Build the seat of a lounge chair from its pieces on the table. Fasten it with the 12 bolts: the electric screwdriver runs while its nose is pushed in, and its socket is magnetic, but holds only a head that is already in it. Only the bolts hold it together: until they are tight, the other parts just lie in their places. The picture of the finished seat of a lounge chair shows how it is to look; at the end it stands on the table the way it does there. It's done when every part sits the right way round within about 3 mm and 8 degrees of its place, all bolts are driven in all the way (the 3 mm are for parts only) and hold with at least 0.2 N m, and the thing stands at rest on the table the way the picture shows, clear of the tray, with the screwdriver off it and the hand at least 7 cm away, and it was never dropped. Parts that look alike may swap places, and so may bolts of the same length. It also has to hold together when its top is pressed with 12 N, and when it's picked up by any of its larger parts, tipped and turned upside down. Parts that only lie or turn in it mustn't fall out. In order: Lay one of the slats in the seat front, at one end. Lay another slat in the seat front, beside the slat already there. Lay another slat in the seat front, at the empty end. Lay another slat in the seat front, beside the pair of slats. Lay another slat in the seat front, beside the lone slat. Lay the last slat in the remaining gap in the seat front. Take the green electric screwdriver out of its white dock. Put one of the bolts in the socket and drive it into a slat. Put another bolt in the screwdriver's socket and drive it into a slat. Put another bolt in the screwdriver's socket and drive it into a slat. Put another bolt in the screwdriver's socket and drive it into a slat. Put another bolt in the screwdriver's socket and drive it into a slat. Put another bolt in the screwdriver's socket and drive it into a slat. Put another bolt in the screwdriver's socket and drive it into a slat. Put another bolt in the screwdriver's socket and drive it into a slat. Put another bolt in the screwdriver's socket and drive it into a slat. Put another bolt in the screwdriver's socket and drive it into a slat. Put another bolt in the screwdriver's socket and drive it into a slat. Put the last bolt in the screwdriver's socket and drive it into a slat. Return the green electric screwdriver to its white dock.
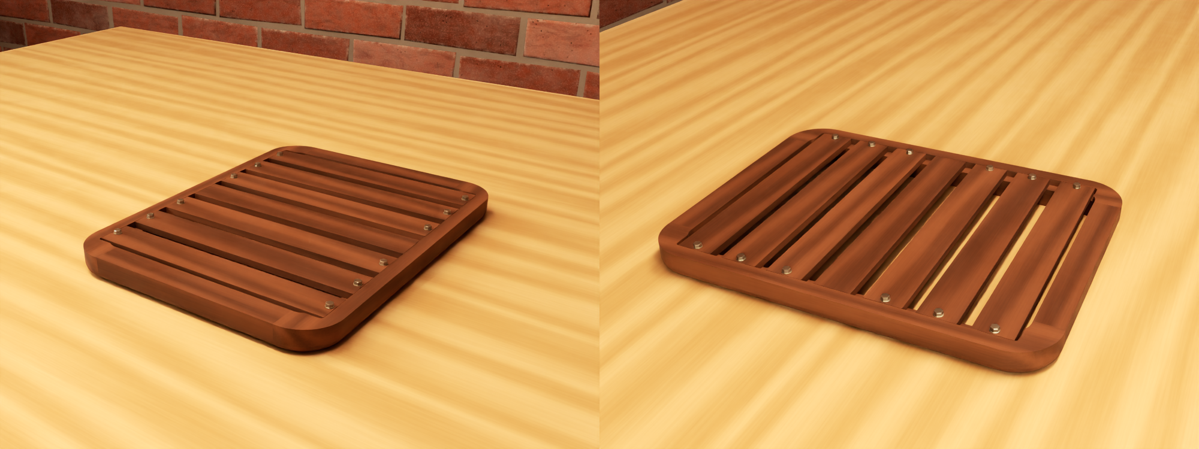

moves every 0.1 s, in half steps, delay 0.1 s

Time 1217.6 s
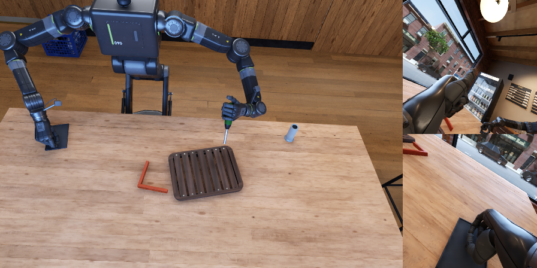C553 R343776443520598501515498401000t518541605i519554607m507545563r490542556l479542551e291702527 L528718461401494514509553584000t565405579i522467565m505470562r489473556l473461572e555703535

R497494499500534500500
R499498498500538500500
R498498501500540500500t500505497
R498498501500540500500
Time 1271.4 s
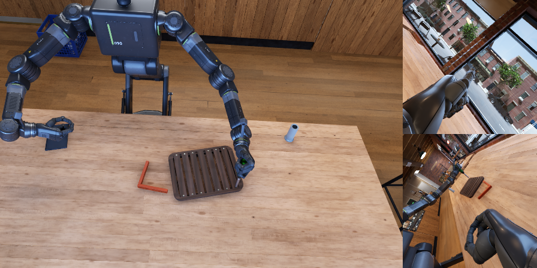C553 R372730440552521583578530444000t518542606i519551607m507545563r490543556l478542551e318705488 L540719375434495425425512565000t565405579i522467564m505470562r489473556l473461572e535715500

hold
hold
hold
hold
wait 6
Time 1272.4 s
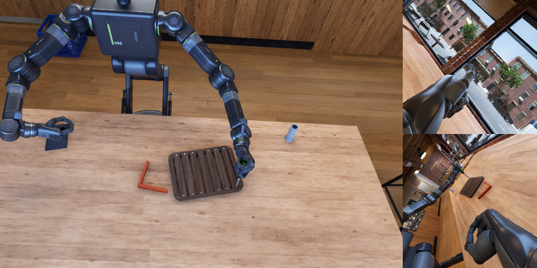C553 R372730440552521583578530444000t518542606i519551607m507545563r490543556l478542551e318705488 L540719375434495425425512565000t565405579i522467564m505470562r489473556l473461572e535715500

hold
hold
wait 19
L495498503
L495500503
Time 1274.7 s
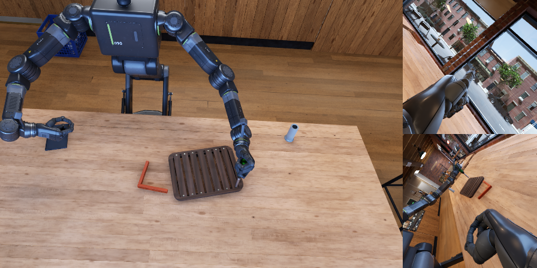C553 R372730440552521583578530444000t518542606i519551607m507545563r490543556l478542551e318705488 L540719375434495425425512565000t565405579i522467564m505470562r489473556l473461572e535715501

L496500501
L498498501
L497498502
L497500502
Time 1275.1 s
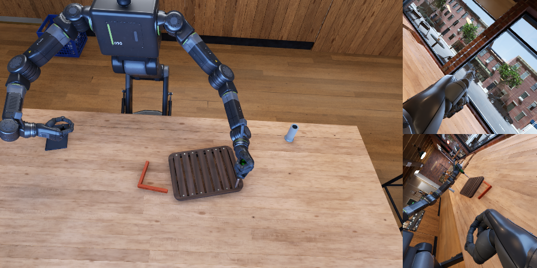C553 R372730440552521583578530444000t518542606i519551607m507545563r490543556l478542551e318705488 L539720375434495425425512565000t565405579i522467564m505470562r489473556l473461572e534716500

hold
hold
hold
hold
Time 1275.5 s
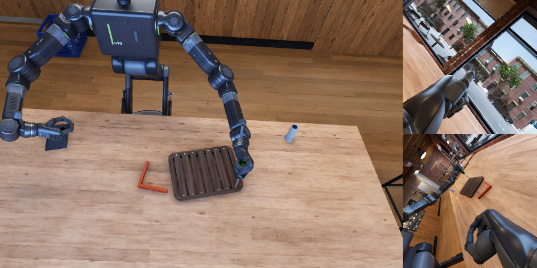C553 R372730440552521583578530444000t518542606i519551607m507545563r490543556l478542551e318705488 L539721375434495425425512565000t565405579i522467564m505470562r489473556l473461572e534716500

hold
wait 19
L499494506
hold
hold
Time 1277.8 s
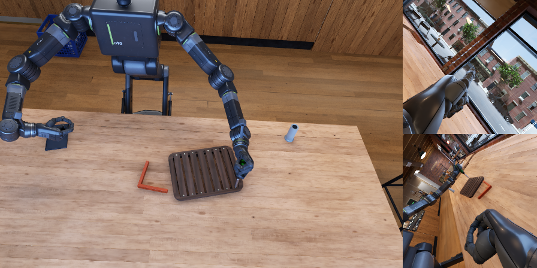C553 R372730440552521583578530444000t518542606i519551607m507545563r490543556l478542551e318705488 L539721376434495425425512565000t565405579i522467564m505470561r489473556l473461572e535716501

L498496504
hold
L498498504
hold
L498498504
L497498502
hold
L500498500
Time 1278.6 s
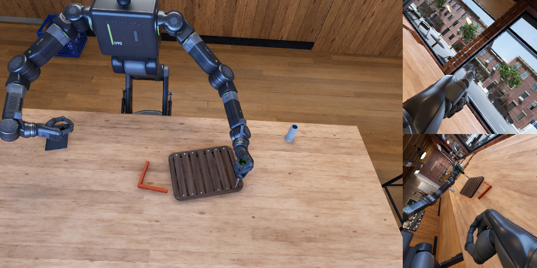C553 R372730440552521583578530444000t518542606i519551607m507545563r490543556l478542551e318705488 L539721376434495425425512565000t565405579i522467564m505470561r489473556l473461572e535716501

hold
hold
L498498504
hold
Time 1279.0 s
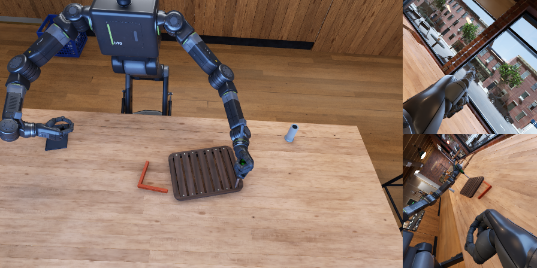C553 R371730440552521583578530444000t518542606i519551607m507545563r490543556l478542551e318705488 L539721376434495425425512565000t565405579i522467564m505470561r489473556l473461572e535716501

hold
hold
hold
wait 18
L498496501
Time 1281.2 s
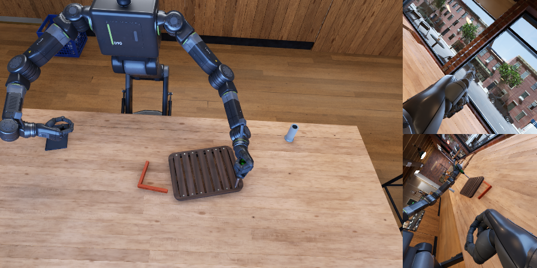C553 R371730440552521583578530444000t518542606i519551607m507545563r490543556l478542551e318705488 L539721376434495425425512565000t565405579i522467564m505470561r489473556l473461572e535716501

L500494500
hold
L498494501
hold
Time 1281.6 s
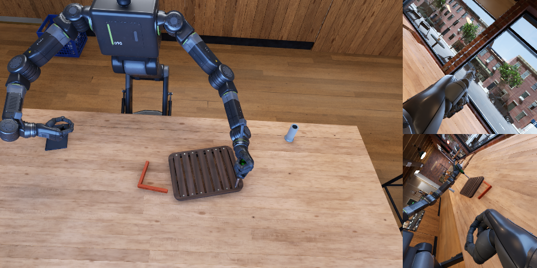C553 R372730440552521583578530444000t518542606i519551607m507545563r490543556l478542551e318705488 L539721376434495425425512565000t565405579i522467564m505470561r489473556l473461572e535716501

L497496502
hold
L498496501
hold
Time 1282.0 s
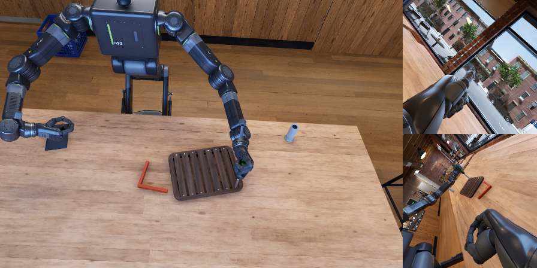C553 R372730440552521583578530444000t518542606i519551607m507545563r490543556l478542551e318705488 L539721375434495425425512565000t565405579i522467564m505470561r489473556l473461572e534716500

L499494503
hold
L498496504
hold
L497498502
hold
L498496501
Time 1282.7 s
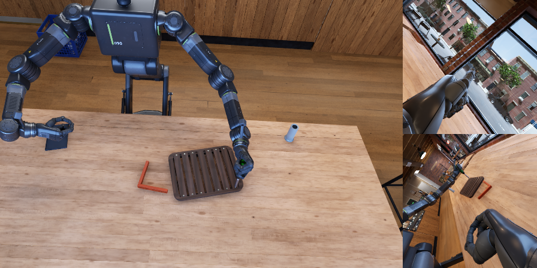C553 R372730440552521583578530444000t518542606i519551607m507545563r490543556l478542551e318705488 L539721376434495425425512565000t565405579i522467564m505470561r489473556l473461572e534716500

hold
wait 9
L497504502
L497512502
L497518502
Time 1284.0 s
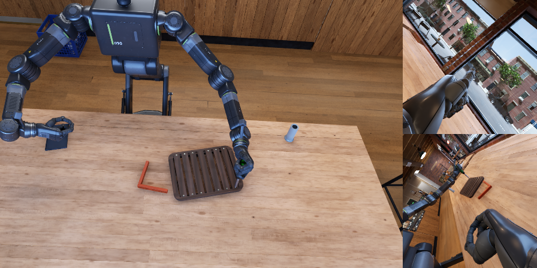C553 R372730440552521583578530444000t518542606i519551607m507545563r490543556l478542551e318705488 L539721375434495425425512565000t565405579i522467564m505470561r489473556l473461572e534716500

L498518501
L497522502
L498520501r499498496
hold
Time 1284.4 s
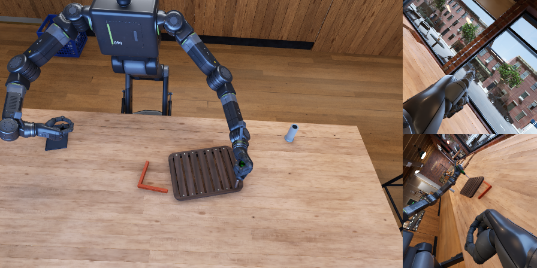C553 R371730440552521583578530444000t518542606i519551607m507545563r490543556l478542551e318705488 L539724375434495425425513565000t565405579i522467564m506470561r489473556l473461572e532717499

hold
hold
L502516503
hold
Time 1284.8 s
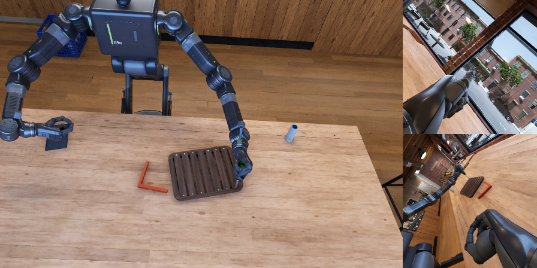C553 R371730440552521583578530444000t518542606i519551607m507545563r490543556l478542551e318705488 L538724375434496425426513565000t565405579i522467564m506470561r489473556l473461572e532716498

L502516503
hold
L502516503
hold
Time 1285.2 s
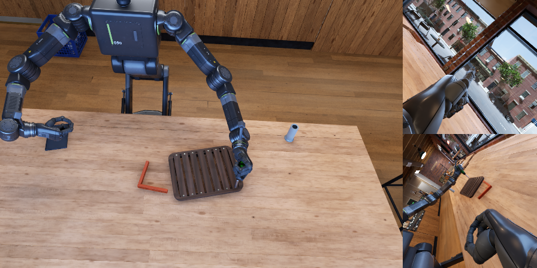C553 R371730440552521583578530444000t518542606i519551607m507545563r490543556l478542551e318705488 L539724375434496425425513565000t565405579i522467564m506470561r489473556l473461572e532717498

hold
L501518504
hold
hold
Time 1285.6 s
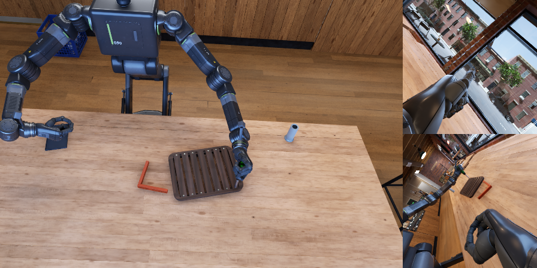C553 R371730440552521583578530444000t518542606i519551607m507545563r490543556l478542551e318705488 L539724375434496425425513565000t565405579i522467564m506470561r489473556l473461572e532717498

L502516503
hold
L502516503
hold
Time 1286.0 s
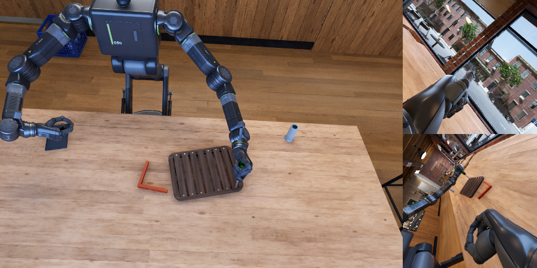C553 R371730440552521583578530444000t518542606i519551607m507545563r490543556l478542551e318705488 L539725375434496425425513565000t565405579i522467564m506470561r489473556l473461572e532717498

L502516503
hold
hold
L501518504
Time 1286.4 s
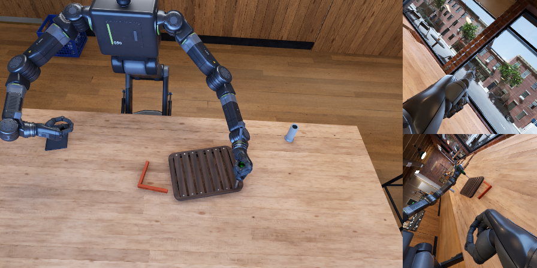C553 R371730440552521583578530444000t518542606i519551607m507545563r490543556l478542551e318705488 L539725375434496425425513565000t565405579i522467564m506470561r489473556l473461572e532717498

hold
hold
L502516503
hold
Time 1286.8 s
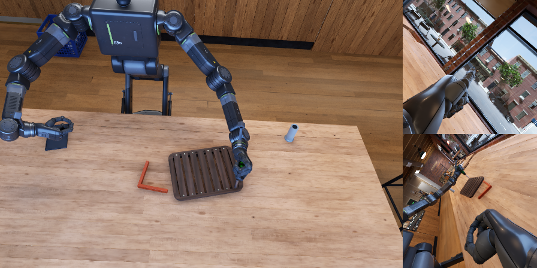C553 R371730440552521583578530444000t518542606i519551607m507545563r490543556l478542551e318705488 L538725375434496425425513565000t565405579i522467564m506470561r489473556l473461572e532717498

L502516503
hold
hold
L502516503
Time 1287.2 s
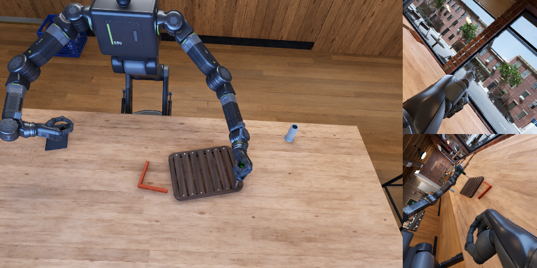C553 R371730440552521583578530444000t518542606i519551607m507545563r490543556l478542551e318705488 L539725375434496425425513565000t565405579i522467564m506470561r489473556l473461572e532717498

hold
hold
L501516504
hold
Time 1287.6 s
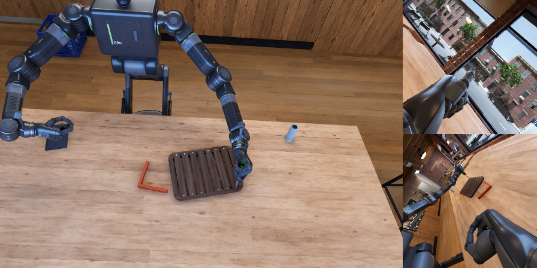C553 R371730440552521583578530444000t518542606i519551607m507545563r490543556l478542551e318705488 L539725375434496425425513565000t565405579i522467565m506470562r489473556l473461572e532717498

L501516504
hold
hold
hold
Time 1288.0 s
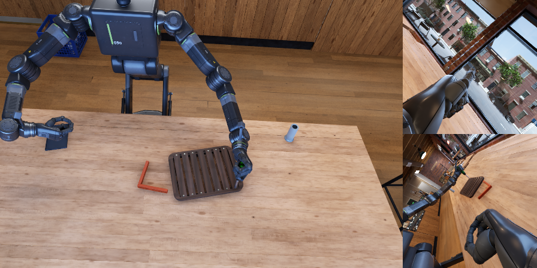C553 R371730440552521583578530444000t518542606i519551607m507545563r490543556l478542551e318705488 L539725375434496425425513565000t565405579i522467564m506470562r489473556l473461572e532717498

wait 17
L502514503
L502508503
L501504509495500503500
L501500521488500503500
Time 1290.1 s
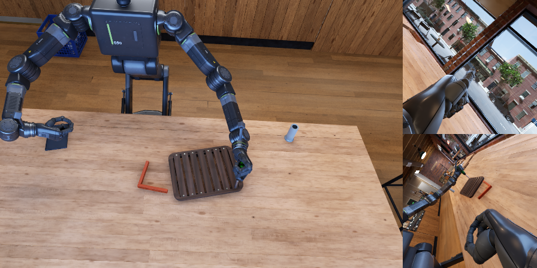C553 R371730440552521583578530444000t518542606i519551607m507545563r490543556l478542551e318705488 L539725375434496425425513565000t565405579i522467564m506470562r489473556l473461572e532717499

L501500538478500503500
L501500552469500501500
L499502560465500501500
L497506562462500501500
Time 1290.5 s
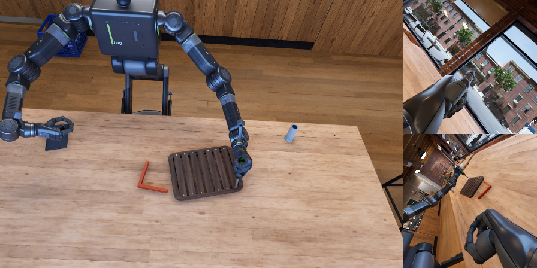C553 R371730440552521583578530444000t518542606i519551607m507545563r490543556l478542551e318705488 L539723382434485427425522563000t565405579i522467564m506470562r489473556l473461572e532723504

L497512562462500501500
L499514560463500502500
L501514549471502503500
L500508529482502502500
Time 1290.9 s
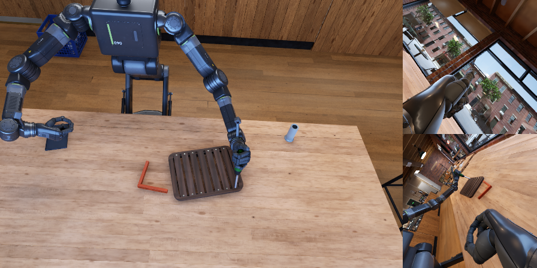C553 R371730440552521583578530444000t518542606i519551607m507545563r490543556l478542551e318705488 L539724394434468432425536556000t565405579i522467564m506470562r489473556l473461572e528729506

L500500512
L501494504
L499484503e510494505
L498472501
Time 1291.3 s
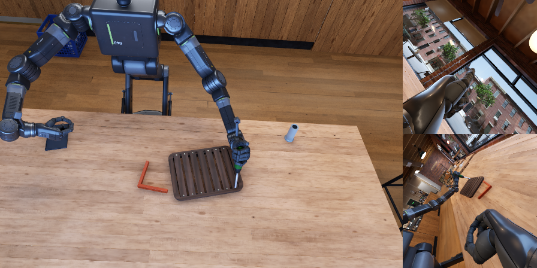C553 R371730440552521583578530444000t518542606i519551607m507545563r490543556l478542551e318705488 L539723397434464434425538554000t565405579i522467564m506470562r489473556l473461572e528729507

L499458503
L501456504
L499458506
L496464505499500498500
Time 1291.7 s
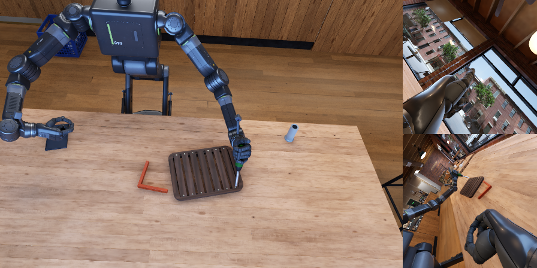C553 R372730440552521583578530444000t518542606i519551607m507545563r490543556l478542551e318704488 L539718396434464434425538554000t565405579i522467564m506470561r489473556l473461572e531728509

L498474504
L497486502
hold
hold
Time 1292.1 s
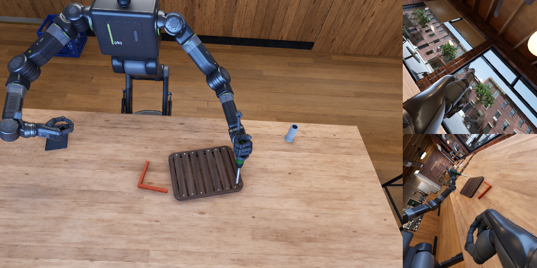C553 R372730440552521583578530444000t518542606i519551607m507545563r490543556l478542551e318704488 L539713397434464434425538554000t565405579i522467564m506470561r489473556l473461572e533727511

hold
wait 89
L502486503
L509466506500498500500
L524452515503492501500
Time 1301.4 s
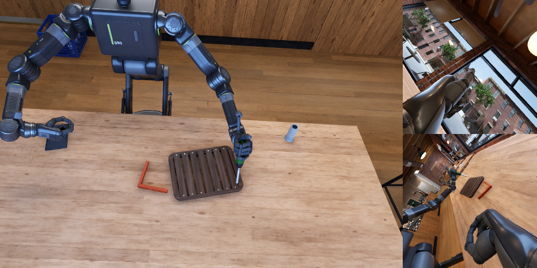C553 R372730440552521583578530444000t518542606i519551607m507545563r490543556l478542551e318704488 L540711397434463434425538554000t565405579i522467564m506470561r489473556l473461572e533727512

L551458531508482502500
L572470548512476504500
L586478558512472504500
L589482559510472505500
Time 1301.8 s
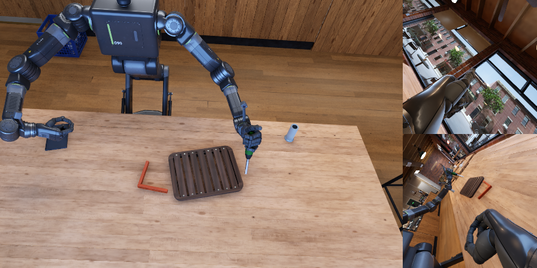C553 R372730440552521583578530444000t518542606i519551607m507545563r490543556l478542551e318704488 L553705404445467423417533545000t565405579i522467564m506470561r489473556l473461572e539727524

L588488557510472505500
L584490555512472507500
L586490554512470507500
L587486553512470507500
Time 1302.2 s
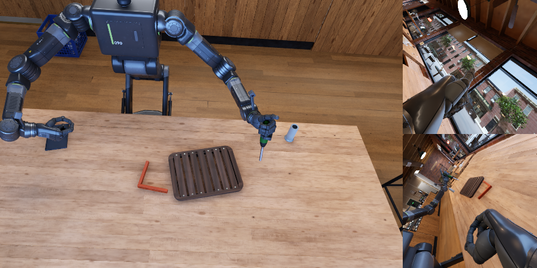C553 R372730440552521583578530444000t518542606i519551607m507545563r490543556l478542551e318704488 L572704414463471412408526530000t565405579i522467564m506470561r489473556l473461572e541729534

L587482553512472504500
L587482556513472506500
L584482552513472506500
L584480552512470507500
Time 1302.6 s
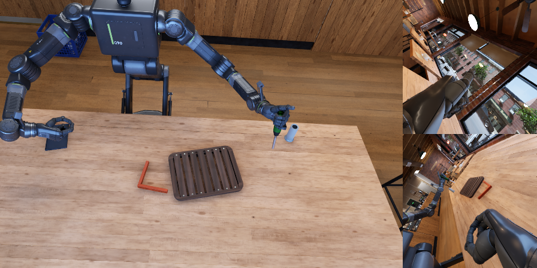C553 R372730440552521583578530444000t518542606i519551607m507545563r490543556l478542551e318704488 L588702422479477405404521516000t565405579i522467564m505470561r489473556l473461572e540730538

L588480550510470505500
L589480552512470504500
L587480553513470506500
L586480554513470506500
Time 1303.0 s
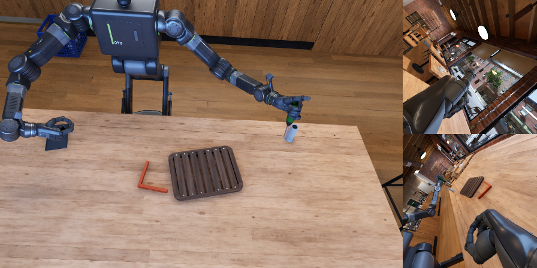C553 R372730440552521583578530444000t518542606i519551607m507545563r490543556l478542551e318704488 L609699432502486401401516496000t565405579i522467564m505470561r489473556l473461572e537734536

L584480552512470507500
L578480547512472507500
L562484540510478505500
L544488531507484503500
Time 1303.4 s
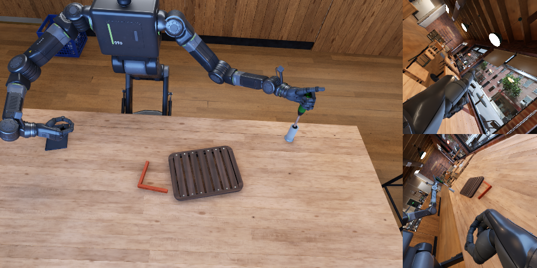C553 R372730440552521583578530444000t518542606i519551607m507545563r490543556l478542551e318704488 L625696441518493402403513481000t565405579i522467564m505470561r489473556l473461572e536733531

L521490517
hold
hold
hold
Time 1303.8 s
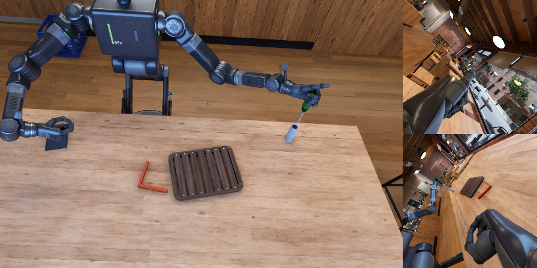C553 R372730440552521583578530444000t518542606i519551607m507545563r490543556l478542551e318704488 L629696443523494403404513476000t565405579i522467564m505470561r489473556l473461572e536732528

L497496502503500501500
hold
hold
hold
hold
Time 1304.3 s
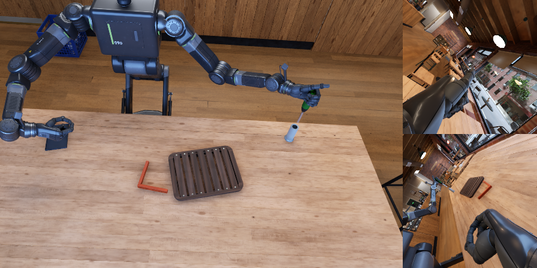C553 R372730440552521583578530444000t518542606i519551607m507545563r490543556l478542551e318704488 L629696443523495403404513476000t565405579i522467564m505470561r489473556l473461572e536732528

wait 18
L497504502
L498520504501500502500
L498540504
L499552503
L498560501
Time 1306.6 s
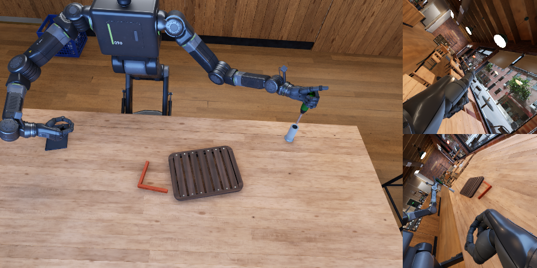C553 R372730440552521583578530444000t518542606i519551607m507545563r490543556l478542551e318704488 L629702444523495403404512476000t565405579i522467564m505470561r489473556l473461572e535734530

L497564502
L498562504
L499560503
L501550502
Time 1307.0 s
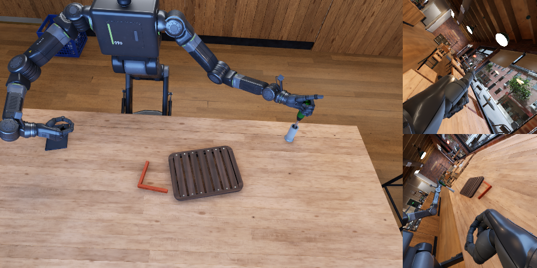C553 R372730440552521583578530444000t518542606i519551607m507545563r490543556l478542551e318704488 L629715444523495403404512476000t565405579i522467564m505470561r489473556l473461572e535735533

L498538501
L498520501
hold
hold
